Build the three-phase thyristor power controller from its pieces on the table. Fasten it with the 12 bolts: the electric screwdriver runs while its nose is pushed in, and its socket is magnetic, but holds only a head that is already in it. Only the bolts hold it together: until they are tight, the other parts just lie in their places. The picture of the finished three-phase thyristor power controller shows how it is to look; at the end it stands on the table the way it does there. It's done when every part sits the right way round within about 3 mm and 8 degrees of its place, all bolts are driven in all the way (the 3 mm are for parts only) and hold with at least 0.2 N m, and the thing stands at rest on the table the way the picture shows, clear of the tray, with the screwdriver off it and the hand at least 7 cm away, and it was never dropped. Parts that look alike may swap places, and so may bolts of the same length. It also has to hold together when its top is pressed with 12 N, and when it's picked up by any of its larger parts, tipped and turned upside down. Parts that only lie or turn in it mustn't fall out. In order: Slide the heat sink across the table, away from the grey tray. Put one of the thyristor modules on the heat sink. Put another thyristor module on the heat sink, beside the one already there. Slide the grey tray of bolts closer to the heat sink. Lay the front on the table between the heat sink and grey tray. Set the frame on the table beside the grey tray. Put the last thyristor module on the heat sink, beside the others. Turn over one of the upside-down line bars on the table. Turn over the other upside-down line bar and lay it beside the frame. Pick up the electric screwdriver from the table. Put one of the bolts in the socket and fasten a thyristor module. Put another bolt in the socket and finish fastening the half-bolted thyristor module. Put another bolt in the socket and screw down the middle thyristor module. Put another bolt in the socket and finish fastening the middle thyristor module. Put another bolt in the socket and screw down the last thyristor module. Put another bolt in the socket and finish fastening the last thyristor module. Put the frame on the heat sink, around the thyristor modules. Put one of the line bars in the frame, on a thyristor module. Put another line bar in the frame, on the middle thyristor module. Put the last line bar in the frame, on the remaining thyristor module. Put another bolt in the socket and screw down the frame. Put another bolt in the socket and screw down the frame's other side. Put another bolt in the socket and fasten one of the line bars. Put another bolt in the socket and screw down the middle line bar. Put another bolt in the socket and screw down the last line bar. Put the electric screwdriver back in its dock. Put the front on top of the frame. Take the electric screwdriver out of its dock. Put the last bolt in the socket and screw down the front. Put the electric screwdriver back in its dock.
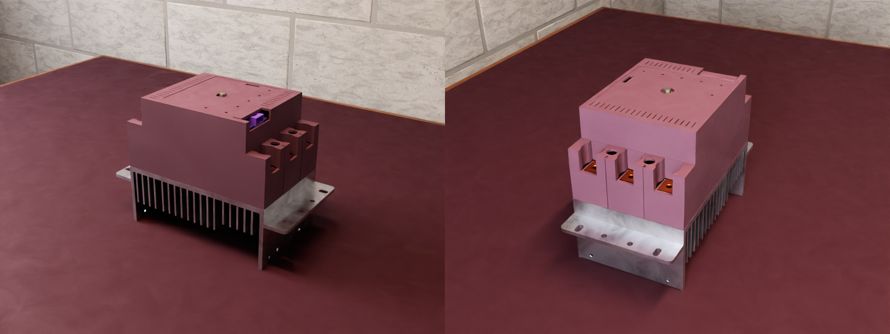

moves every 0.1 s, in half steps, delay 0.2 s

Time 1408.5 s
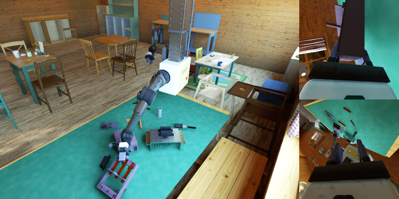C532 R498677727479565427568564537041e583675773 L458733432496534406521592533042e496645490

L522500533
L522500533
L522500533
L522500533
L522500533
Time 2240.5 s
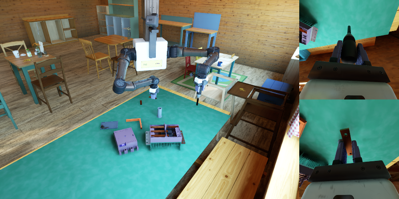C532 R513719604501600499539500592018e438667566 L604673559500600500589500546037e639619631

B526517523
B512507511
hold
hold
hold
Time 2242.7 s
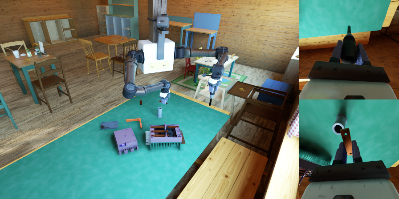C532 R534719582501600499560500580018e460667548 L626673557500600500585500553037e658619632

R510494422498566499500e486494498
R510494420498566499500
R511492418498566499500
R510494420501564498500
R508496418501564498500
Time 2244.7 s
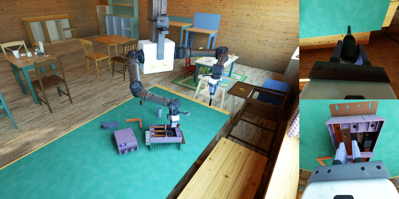C532 R543715498502600499511499401018e475664547 L626673557500600500585500553037e658619632

R503516497
R501502498497500500500
hold
R500500500500500500500
hold
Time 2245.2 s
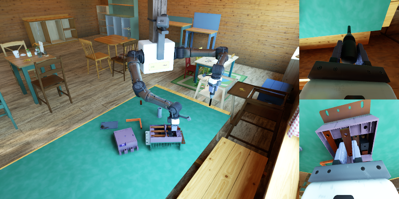C532 R544719496501600498503498400018e481664548 L626673557500600500585500553037e658619632

hold
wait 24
R498504499
R496516499500500503500
R496520499
R497512500
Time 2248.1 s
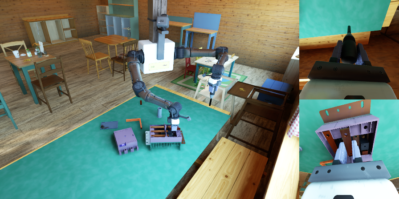C532 R544720496501600499503499400018e481664548 L626673557500600500585500553037e658619632

hold
hold
hold
hold
hold
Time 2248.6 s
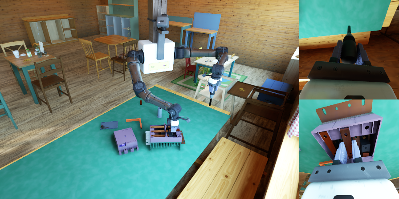C532 R543722496500600499503499400018e481665549 L626673557500600500585500553037e658619632

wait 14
R502502501499500502500
R500504503
R499506502
hold
R500502497
hold
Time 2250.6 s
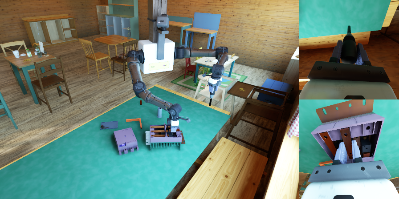C532 R543723496500600498503498400018e481666549 L626673557500600500585500553037e658619632

R502500501
R502500501
R501502498
R501504498
R501504498
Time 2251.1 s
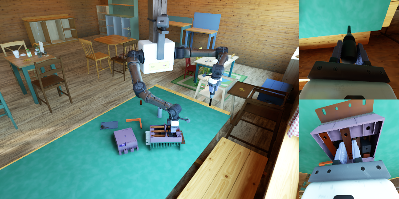C532 R543724496499600498503498400018e481666549 L626673557500600500585500553037e658619632

R498504499
hold
R500502500
hold
hold
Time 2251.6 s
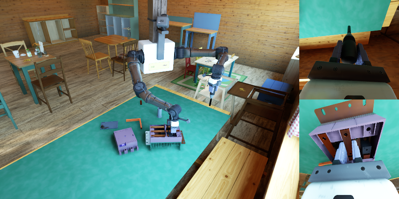C532 R543724496500600498503498400018e482666549 L626673557500600500585500553037e658619632

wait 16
R500500500
R500500500500500500515
R500500500500500500503
R501498498
R501490498
R501482498e495486493
R501474498
R500466500
R500446503
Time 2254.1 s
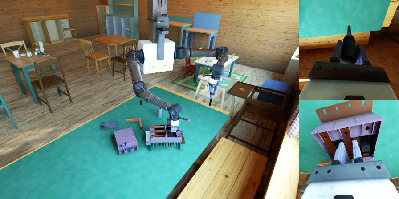C532 R543722496500600498503498400021e482665549 L626673557500600500585500553037e658619632

R500430503
R498430499
R500444500
R500468500
hold
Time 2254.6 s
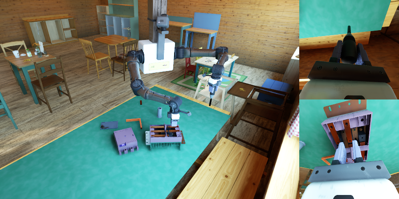C532 R543707496500600498503498400021e478660546 L626673557500600500585500553037e658619632

hold
hold
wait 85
B497499501
B490494504
B480488508
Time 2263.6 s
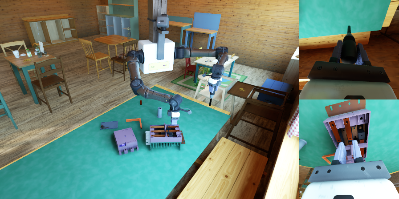C532 R543705496500600498503498400021e477658545 L626673557500600500585500553037e658619632

B469482512
B459477515
B452473518
B446471520
B442470522
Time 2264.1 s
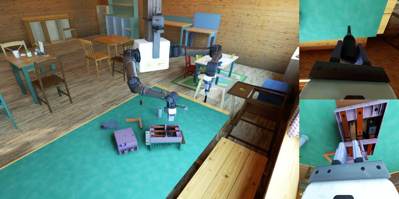C532 R537704508500600498507498400021e471658553 L617673573500600500583500556037e648619646

B440470522
B439471522
B440473522
B444475520
B451479518
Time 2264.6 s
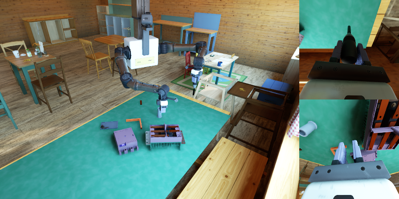C532 R523705534500600498515498401021e455658573 L599673605500600500578500563037e624619679

B459483515
B468487512
B477492508
B489496504
hold
